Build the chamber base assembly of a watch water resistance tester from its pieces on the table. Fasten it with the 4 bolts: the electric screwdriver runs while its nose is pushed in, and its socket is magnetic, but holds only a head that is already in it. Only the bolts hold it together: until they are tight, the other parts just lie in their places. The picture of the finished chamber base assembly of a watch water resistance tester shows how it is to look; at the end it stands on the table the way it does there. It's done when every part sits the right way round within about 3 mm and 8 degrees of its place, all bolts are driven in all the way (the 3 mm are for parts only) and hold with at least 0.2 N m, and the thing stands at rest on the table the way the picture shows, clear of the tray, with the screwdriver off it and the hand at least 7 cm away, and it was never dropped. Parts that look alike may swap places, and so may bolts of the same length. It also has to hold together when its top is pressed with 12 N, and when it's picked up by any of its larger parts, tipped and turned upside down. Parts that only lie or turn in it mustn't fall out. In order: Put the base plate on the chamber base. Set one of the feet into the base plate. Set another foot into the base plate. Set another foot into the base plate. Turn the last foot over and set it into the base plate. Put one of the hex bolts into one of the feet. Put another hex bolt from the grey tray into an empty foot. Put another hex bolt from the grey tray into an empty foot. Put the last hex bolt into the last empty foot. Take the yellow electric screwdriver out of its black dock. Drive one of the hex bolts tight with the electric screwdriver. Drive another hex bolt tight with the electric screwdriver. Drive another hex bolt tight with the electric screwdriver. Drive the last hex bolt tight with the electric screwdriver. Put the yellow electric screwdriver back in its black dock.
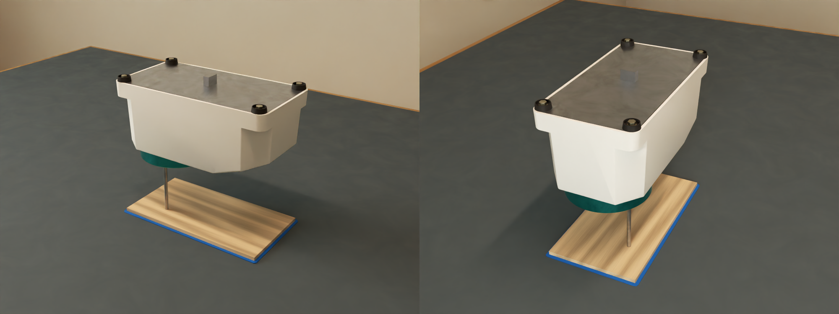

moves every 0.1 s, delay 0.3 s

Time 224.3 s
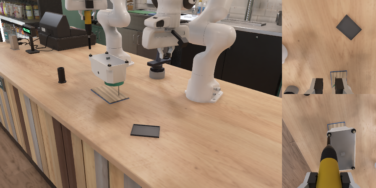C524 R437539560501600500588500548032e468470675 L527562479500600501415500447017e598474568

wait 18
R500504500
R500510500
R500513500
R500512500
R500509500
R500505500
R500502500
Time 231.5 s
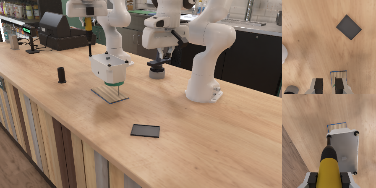C524 R437547560501600499588500548032e466470675 L527562479500600501415500447017e598474568

R500504501
hold
hold
hold
hold
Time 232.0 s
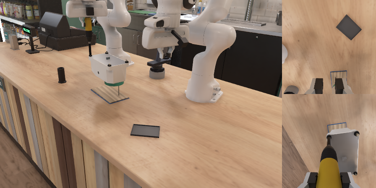C524 R437548560501600499588500548032e466470675 L527562479500600501415500447017e598474568

hold
Re495499499
hold
R500504501
hold
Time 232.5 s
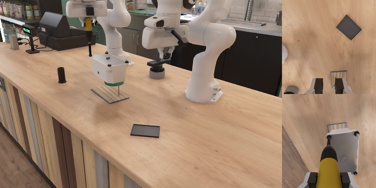C524 R437548560501600499588500548032e465470675 L527562479500600501415500447017e598474568

R500504501
R500504500
hold
R500504501
R500504501
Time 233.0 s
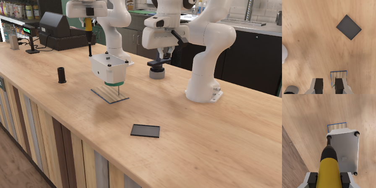C524 R437548560501600499588500548032e465469675 L527562479500600501415500447017e598474568

hold
R501505501
hold
R500504501
hold
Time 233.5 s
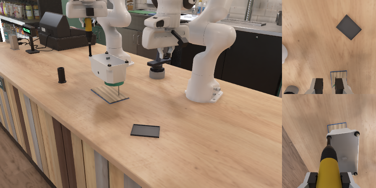C524 R437548560501600499588500548032e465469675 L527562479500600501415500447017e598474568

R500505501
hold
hold
hold
hold
